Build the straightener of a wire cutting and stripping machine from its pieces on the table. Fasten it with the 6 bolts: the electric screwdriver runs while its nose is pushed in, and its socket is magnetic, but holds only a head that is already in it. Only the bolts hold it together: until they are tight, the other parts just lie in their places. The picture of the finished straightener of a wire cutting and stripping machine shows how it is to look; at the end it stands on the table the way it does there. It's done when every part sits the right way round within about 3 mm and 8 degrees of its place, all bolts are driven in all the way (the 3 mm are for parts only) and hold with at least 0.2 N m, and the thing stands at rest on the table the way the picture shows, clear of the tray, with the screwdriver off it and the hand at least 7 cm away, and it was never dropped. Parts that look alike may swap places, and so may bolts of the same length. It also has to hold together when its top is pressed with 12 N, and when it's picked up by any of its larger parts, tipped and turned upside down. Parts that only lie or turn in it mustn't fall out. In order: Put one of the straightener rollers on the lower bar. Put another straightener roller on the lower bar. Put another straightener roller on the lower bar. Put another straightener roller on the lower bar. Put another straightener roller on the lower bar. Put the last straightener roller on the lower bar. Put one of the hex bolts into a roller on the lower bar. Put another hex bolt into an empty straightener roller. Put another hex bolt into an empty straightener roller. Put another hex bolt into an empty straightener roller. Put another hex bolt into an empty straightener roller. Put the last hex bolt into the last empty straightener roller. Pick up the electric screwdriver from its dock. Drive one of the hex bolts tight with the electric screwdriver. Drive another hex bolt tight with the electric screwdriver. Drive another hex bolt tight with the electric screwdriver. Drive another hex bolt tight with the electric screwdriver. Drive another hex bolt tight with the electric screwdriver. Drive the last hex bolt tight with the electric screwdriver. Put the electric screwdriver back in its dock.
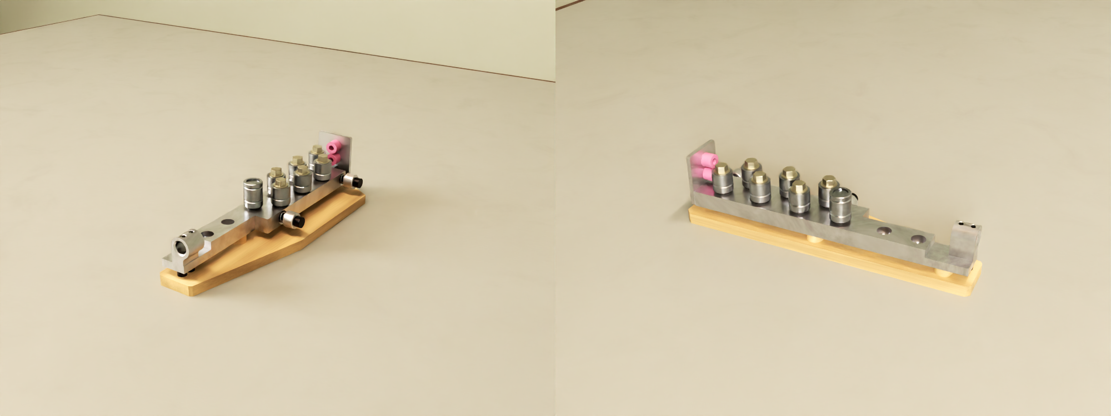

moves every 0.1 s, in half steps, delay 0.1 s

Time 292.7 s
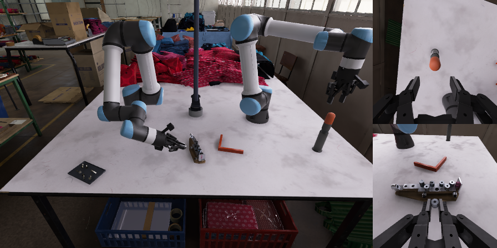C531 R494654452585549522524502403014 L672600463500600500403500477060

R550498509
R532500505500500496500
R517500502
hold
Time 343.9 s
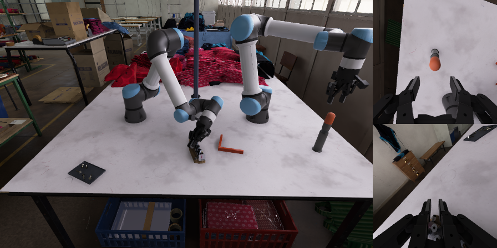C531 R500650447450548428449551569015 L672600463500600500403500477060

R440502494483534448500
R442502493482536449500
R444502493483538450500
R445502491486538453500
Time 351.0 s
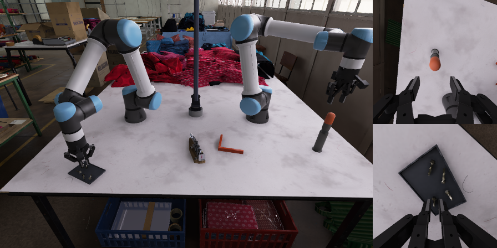C531 R376660428496600507414500449015 L672600463500600500403500477060

R501528502
R501522502
R500514500
R500512500500500500495
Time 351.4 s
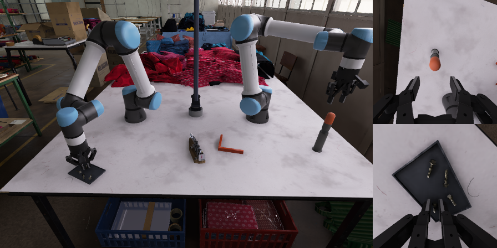C531 R376666429495600507414499449015 L672600463500600500403500477060

hold
R500502500500500500497
hold
hold
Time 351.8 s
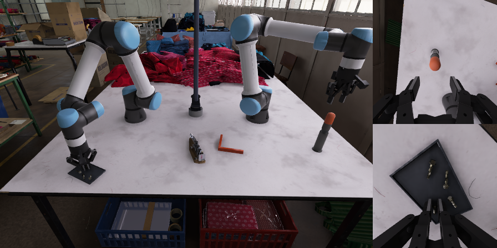C531 R376666428495600507414500449011 L672600463500600500403500477060

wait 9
R500496500
R500488500
R499480498
R502474499
R510464502501498497500
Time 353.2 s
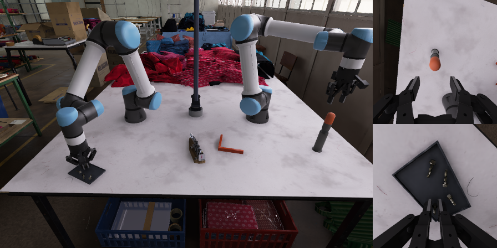C531 R376664428495600507414499449011 L672600463500600500403500477060

R522452504503492494500
R550450509509482484500
R579454517514472475500
R597464521513466470500
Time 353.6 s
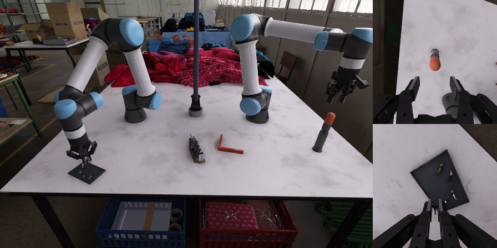C531 R384654430503599511420509441011 L672600463500600500403500477060

R606468520513464466500
R610474523511466462500
R604480526509468461500
R605486528508466460500
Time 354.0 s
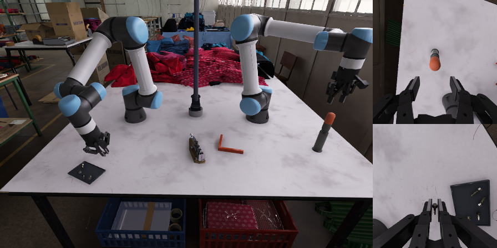C531 R404648434519596521439528426011 L672600463500600500403500477060

R608488528506466460500
R606490525503468460500
R608490519501470456500
R607492518501472454500
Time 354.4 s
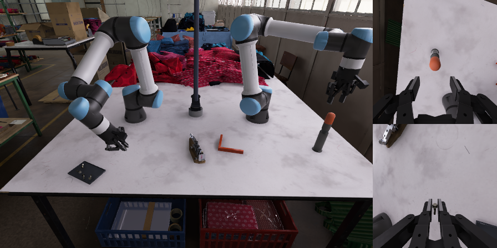C531 R427645440538587531469544416011 L672600463500600500403500477060

R602494518500472457500
R603498522497474456500
R604502526495476453500
R604502528493478454500
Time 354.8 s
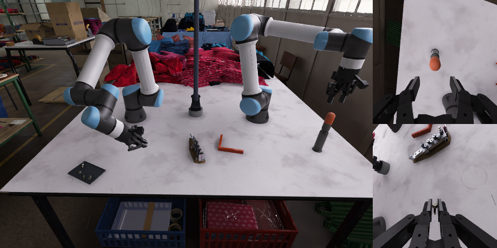C531 R449644444556573540502547412011 L672600463500600500403500477060

R605500528492480455500
R609498526491482453500
R610498523490482451500
R610502523487484450500
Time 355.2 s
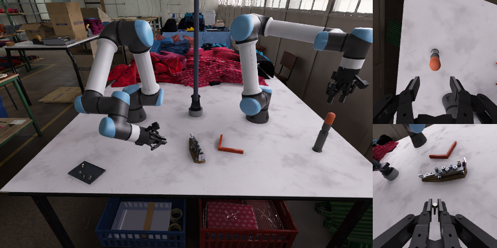C531 R472643449570554547531536412011 L672600463500600500403500477060

R608508524487488450500
R601512523486490453500
R591514522488492456500
R576514519491496466500
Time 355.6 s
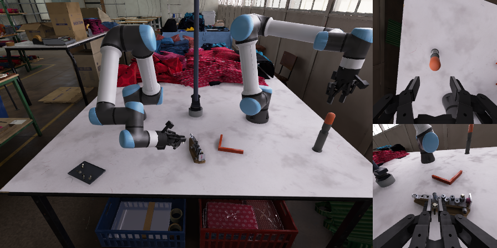C531 R495645454580533551549513414011 L672600463500600500403500477060

R562516514495500478500
R543512509496500488500
R526508506
R513504502
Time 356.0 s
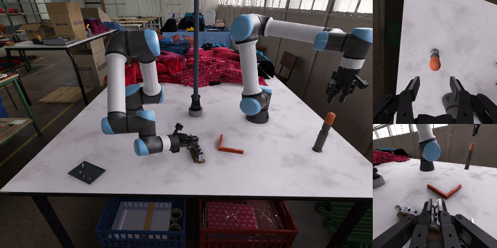C531 R509647458583521551553499415011 L672600463500600500403500477060

hold
R500500500
hold
hold
hold
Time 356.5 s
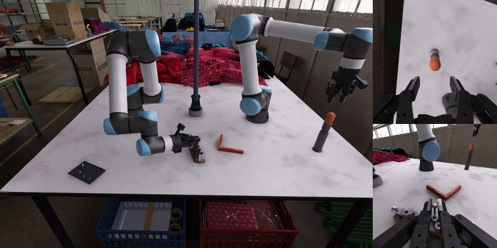C531 R510648458583521551552499415011 L672600463500600500403500477060

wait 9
R501502502
R501508502
R501512502
R500512500
R500510500
